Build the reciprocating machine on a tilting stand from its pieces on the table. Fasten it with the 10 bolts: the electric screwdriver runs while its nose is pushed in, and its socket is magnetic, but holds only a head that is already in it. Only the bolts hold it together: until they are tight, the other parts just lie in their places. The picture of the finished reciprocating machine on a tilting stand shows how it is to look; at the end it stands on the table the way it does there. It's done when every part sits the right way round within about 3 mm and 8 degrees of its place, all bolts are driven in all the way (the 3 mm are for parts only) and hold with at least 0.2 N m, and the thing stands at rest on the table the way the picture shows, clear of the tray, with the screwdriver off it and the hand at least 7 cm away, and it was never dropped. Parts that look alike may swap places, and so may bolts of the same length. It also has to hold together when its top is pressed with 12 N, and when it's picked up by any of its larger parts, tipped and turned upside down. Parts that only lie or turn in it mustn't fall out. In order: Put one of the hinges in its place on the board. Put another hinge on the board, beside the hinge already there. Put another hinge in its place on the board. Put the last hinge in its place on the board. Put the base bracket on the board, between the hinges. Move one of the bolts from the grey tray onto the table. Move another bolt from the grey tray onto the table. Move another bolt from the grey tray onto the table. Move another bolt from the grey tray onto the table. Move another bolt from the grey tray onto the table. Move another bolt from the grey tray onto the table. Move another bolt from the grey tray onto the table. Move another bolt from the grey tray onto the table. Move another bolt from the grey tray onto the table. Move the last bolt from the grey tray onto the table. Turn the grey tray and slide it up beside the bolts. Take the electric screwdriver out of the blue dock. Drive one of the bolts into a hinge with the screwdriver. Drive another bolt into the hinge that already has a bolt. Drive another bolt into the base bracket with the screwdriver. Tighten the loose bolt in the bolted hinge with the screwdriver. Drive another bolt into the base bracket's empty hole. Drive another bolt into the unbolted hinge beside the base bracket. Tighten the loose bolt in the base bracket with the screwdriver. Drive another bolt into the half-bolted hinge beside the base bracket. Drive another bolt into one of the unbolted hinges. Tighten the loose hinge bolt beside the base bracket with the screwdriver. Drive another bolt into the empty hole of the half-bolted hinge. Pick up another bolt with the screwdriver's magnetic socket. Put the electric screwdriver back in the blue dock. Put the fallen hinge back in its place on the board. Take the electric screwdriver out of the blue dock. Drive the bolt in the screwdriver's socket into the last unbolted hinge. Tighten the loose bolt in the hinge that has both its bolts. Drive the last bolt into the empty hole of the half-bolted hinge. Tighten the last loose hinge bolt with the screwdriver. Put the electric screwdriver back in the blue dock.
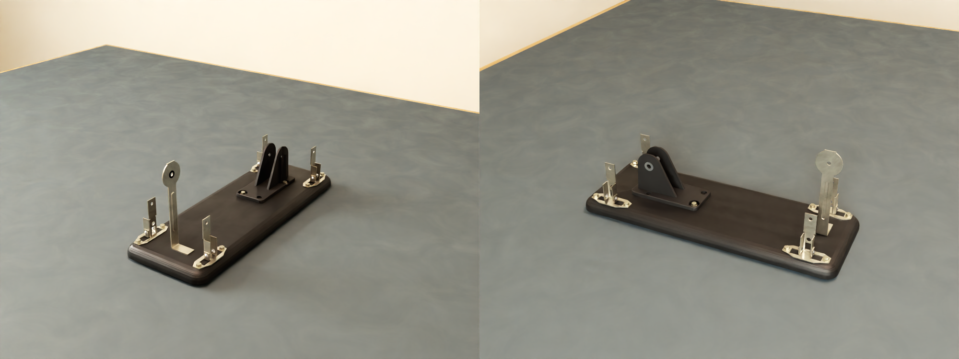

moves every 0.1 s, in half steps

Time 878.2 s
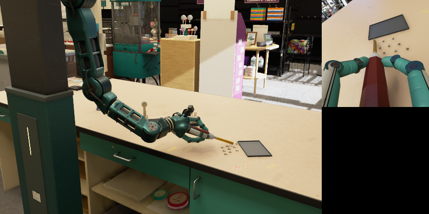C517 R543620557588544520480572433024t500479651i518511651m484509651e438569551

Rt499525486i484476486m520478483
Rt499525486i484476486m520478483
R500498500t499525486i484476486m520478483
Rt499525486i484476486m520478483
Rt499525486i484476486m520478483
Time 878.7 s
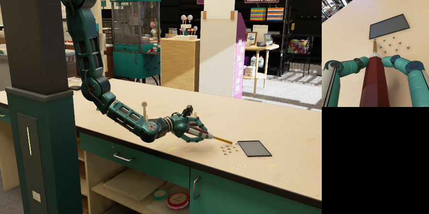C517 R543620558588544520480572433024t500479651i518511651m484509651e438569551

Rt499525486i484476486m520478483
Rt499525486i484476486m520478483
Rt499525486i484476486m520478483
Rt499525486i484476486m520478483
Rt499525486i484476486m520478483
Rt499525486i484476486m520478483
Rt499525486i484476486m520478483
Rt499525486i484476486m520478483
Rt499525486i484476486m520478483
Rt499525486i484476486m520478483
Rt499525486i484476486m520478483
Rt499525486i484476486m520478483
Rt499525486i484476486m520478483
Rt499525486i484476486m520478483
Rt499525486i484476486m520478483
Rt499525486i484476486m520478483
Rt499525486i484476486m520478483
Rt499525486i484476486m520478483
Rt499525486i484476486m520478483
Rt499525486i484476486m520478483
Rt499525486i484476486m520478483
Rt499525486i484476486m520478483
Rt499525486i484476486m520478483
Rt499525486i484476486m520478483
Rt499525486i484476486m520478483
Rt499525486i484476486m520478483
Rt499525486i484476486m520478483
Rt499525486i484476486m520478483
Rt499525486i484476486m520478483
Rt499525486i484476486m520478483
Rt499525486i484476486m520478483
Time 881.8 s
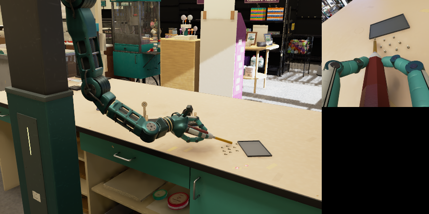C517 R543620558588544520480572433024t500479651i518511651m484509651e438569551

R500500500494498500500t499525486i484476486m520478483
R497500501480494497500t499525486i484476486m520478483
R497500503470490496500t499525486i484476486m520478483
R494500504466490494500t499525486i484476486m520478483
R495500502466490494500t499525486i484476486m520478483
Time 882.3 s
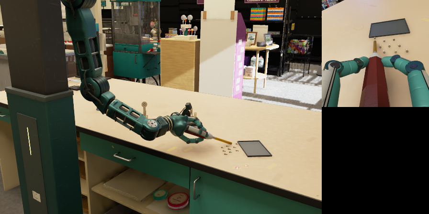C517 R542621558588544517486558420024t500479651i518511651m484509651e436570552

R497500503466490494500t499525486i484476486m520478483
R497500503466488494500t499525486i484476486m520478483
R497502503466488494500t499525486i484476486m520478483
R497502503472492496500t499525486i484476486m520478483
R499502502t499525486i484476486m520478483
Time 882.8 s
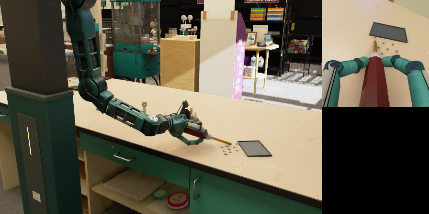C517 R542621559589544512497532405024t500479651i518511651m484509651e434570553

R502502501t499525486i484476486m520478483
R504502501t499525486i484476486m520478483
R506500502t499525486i484476487m520478483
R506500500t499525486i484476487m520478483
R504500499t499525486i484476487m520478483
